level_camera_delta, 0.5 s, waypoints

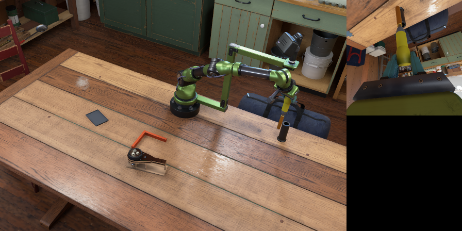R 566 1026 1353, 43 79 44, -70 -2 72, 34. Camera 1348, 2 65 76, 100 -3 0

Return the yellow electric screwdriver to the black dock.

R550513559503487495491
